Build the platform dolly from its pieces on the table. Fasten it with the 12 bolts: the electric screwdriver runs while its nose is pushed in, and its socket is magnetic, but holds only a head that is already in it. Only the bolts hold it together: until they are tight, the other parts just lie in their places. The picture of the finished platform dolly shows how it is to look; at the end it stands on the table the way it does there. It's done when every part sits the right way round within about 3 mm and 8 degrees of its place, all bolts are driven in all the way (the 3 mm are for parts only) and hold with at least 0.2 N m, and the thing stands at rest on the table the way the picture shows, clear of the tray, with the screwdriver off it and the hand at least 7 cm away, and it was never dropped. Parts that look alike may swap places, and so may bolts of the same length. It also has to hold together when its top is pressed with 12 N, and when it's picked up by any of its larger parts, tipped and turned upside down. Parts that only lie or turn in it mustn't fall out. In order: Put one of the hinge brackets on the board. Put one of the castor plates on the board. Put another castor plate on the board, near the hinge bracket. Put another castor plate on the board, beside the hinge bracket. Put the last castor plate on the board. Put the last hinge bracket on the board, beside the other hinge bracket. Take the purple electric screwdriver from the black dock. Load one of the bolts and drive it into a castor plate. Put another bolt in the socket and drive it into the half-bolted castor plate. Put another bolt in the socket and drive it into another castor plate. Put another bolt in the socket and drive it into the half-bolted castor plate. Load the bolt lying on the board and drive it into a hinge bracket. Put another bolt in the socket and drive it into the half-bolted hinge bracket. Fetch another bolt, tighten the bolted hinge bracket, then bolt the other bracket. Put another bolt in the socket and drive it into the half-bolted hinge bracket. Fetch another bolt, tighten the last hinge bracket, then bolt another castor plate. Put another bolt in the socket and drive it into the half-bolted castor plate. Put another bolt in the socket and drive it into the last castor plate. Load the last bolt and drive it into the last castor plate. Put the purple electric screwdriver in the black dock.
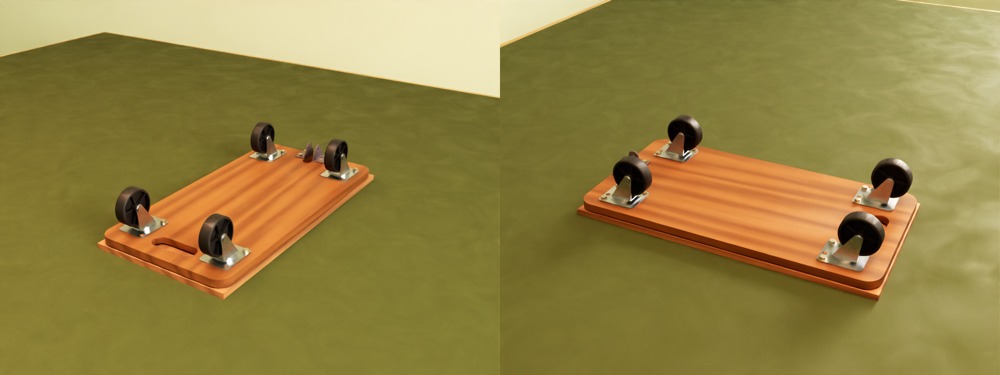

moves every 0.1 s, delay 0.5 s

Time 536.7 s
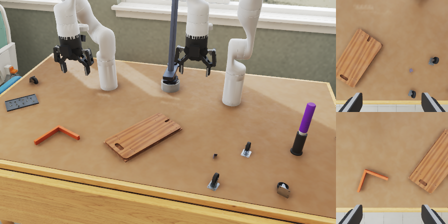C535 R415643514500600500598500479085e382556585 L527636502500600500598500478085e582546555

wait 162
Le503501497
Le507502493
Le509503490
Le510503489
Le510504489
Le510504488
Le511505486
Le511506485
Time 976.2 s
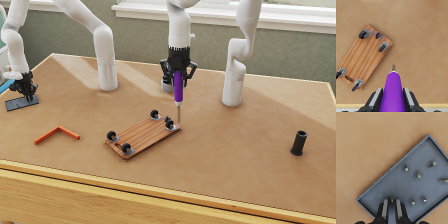C535 R327715581500600499402500521010e355567609 L512647502500600500598500478036e578550541

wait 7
R500499500
R500496500
R498489499
R495482498500500500540
R490476497500500500540
R485474496500500500540
R483476496500500500540
R485483496500500499539
R491491498
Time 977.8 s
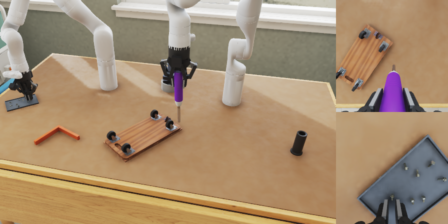C535 R327713581500600500402500521010e357566610 L512647502500600500598500478036e577550541

R496497499
hold
hold
hold
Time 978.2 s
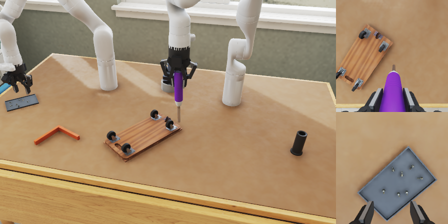C535 R322702579499600499402499521066e361562613 L512647502500600500598500478036e577550541

hold
hold
hold
hold
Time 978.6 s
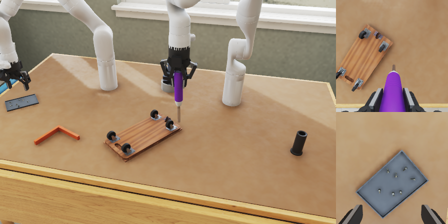C535 R319700579500600499402500521085e360563613 L512647502500600500598500478036e578550541

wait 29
R500500500500500500460
R499501500500503500460
R498502499500506500460
R497503498500511500460
R496505498500516500465
R494506499500520500500
R494506498500523500500e496504491
R494506497500524501500
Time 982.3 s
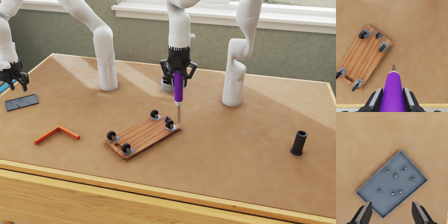C535 R319700579500600499403500525044e360563613 L512647502500600500598500478036e578550541

R494507497500524501500
R494507498500524500500
R494506498500524500500
R494506498500524500500
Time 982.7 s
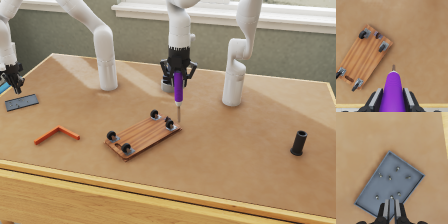C535 R317702578500600499412501547007e359564610 L512647502500600500598500478036e577550541

R494506497500524500500
R493507498500524500500
R493507497500524500500
R493506497501524500500
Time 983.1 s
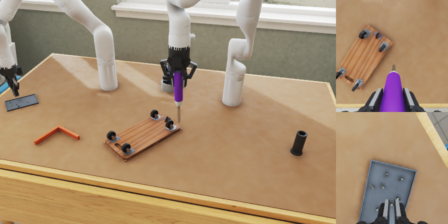C535 R315705577500600499434500575007e358565605 L512647502500600500598500478036e577550541

R494506497501524500500
R495506498500522501500
R495505499500519501500
R497504498500514500500
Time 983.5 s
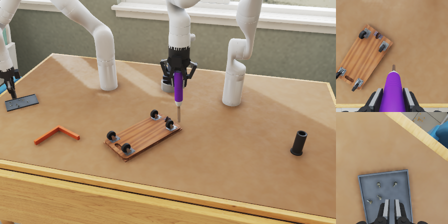C535 R312708576500600499465501594007e357567600 L512647502500600500598500478036e577550541

R498502498500509500500
R499501500500505500500
hold
hold
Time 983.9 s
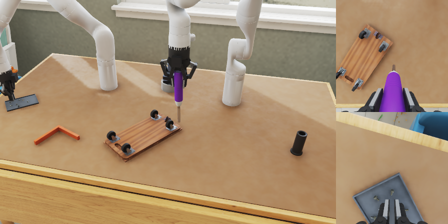C535 R309711575499600500498500600007e356570594 L512647502500600500598500478036e577550541

hold
hold
hold
hold
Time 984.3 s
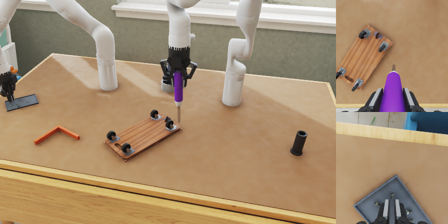C535 R308712575499600500511500599007e355571592 L512647502500600500598500478036e577550541

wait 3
R500502500500501500500e498501503
R500504500500502500500
R501507500500503500500
R501507500
R500507500
R500505500
hold
R500501500
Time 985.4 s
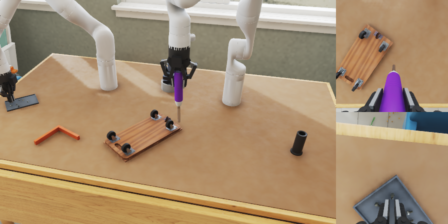C535 R309712575499600500512500599007e355571592 L512647502500600500598500478036e578550541

hold
hold
hold
hold
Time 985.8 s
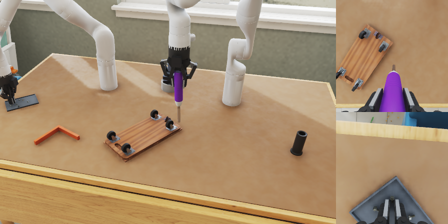C535 R309715575499600500514500599007e353572592 L512647502500600500598500478036e578550541

hold
R500501500500500500495
hold
hold
R500501500500500500494
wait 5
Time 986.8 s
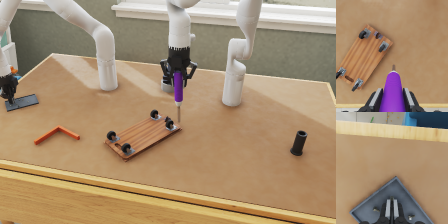C535 R309715575499600500514500599002e353572592 L512647502500600500598500478036e578550541

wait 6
R500498500 L498500502500500502500
R501493500 L495502504500500505500
R502484499500499500500 L492504508499500509500
R504478498500497499500 L489507511498500512500
R511478495500493498500 L486509514498500516500e520493520
R517482493501489497500 L484510515498500517500e523494518
R526488490501484496500 L484510514498500518500
R532495487500480494500 L483511515498500517500
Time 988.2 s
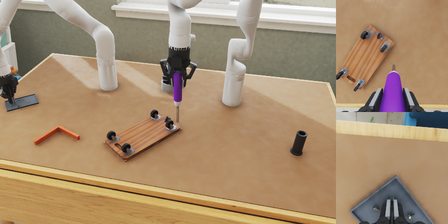C535 R309714575499600500514500599002e354572592 L511647503497600500598503478036e579550543

R537499485499478494500 L486511512498500515500
R539499485498477493500 L488511510498500512500
R539499484498476493500 L492508505499499509500
R539499485498476493500 L495506503
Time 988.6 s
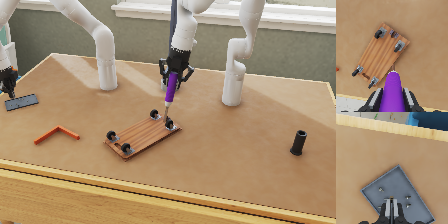C535 R313705573502600500504500600002e360567594 L506652508476597497595522478036e586547550

R541500484497476493500 L497503500
R540500484496476493500 L498501501
R540500484495476493500
R541500485495477493500e496502502
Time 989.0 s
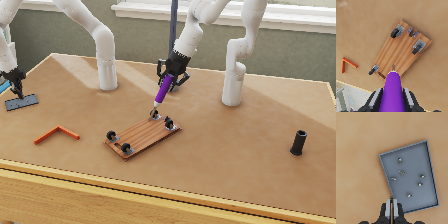C535 R328704567510600501473502596002e363564594 L500657514456590494588541477036e592546554

R541500485495477493500
R540500485494477492500
R539499484494477492500
R540500485493477492500
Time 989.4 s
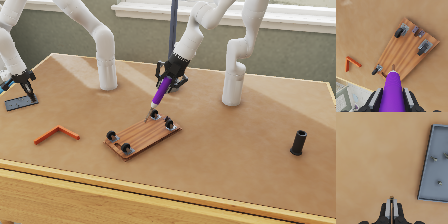C535 R345703560519598502441509580002e364564593 L498659514453588494587544477036e592547552

R540500484492477492500
R540499484492478492500
R540499484492478492500
R540500484491478492500
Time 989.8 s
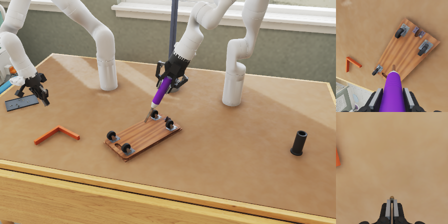C535 R362703553528596503419522554002e363565593 L498659514453588494587544477036e592547552

R538500484490478492500
R539499484490478492500
R540499484489479492500
R540499484489479492500e486518489
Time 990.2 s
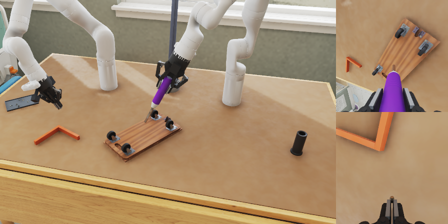C535 R379703546537593504409535521002e360567591 L498659514453588494587544477036e592547552

R539499485489479492500
R539499485488480492500
R539499485487480492500
R539499485487480491500
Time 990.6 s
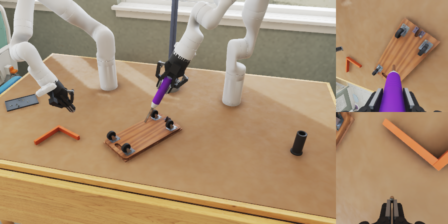C535 R396703540545589506412546485002e356572586 L498659514453588494587544477036e592547552

R540499484487481491500
R540499484486481492500
R541499484485481492500
R540499483485482492500
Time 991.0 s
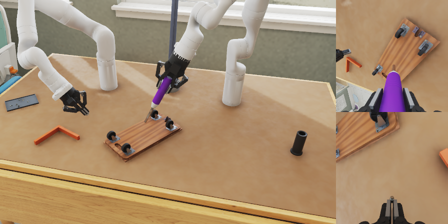C535 R413703533553584507428549452002e351580580 L498659514453588494587544477036e592547552

R540499484485482491500
R540499484485482491500
R539500485484483491500
R539500485484483492500
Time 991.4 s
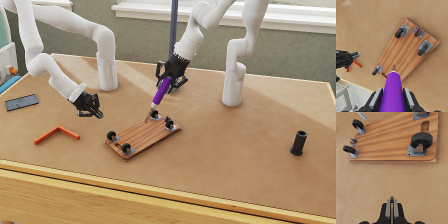C535 R430702526561579508452545425002e347590572 L498659514453588494587544477036e592547552

R538501486484484492500
R537501486485486492500 L500500500500500501500
R532504490488489493500
R527506494491493496500
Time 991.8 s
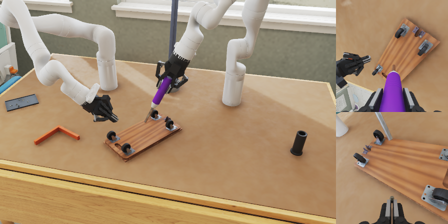C535 R447702519568572509480530407002e346602561 L498659514453588494587544477036e592547552

R520507497495496498500
R512506499
R505504500
hold
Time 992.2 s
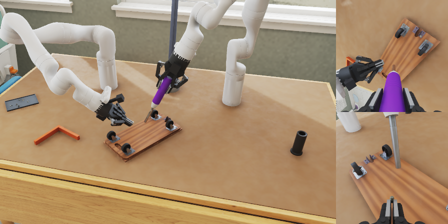C535 R463702513574566510506508400002e348616550 L498659514453588494587545477036e592547552

hold
hold
hold
hold
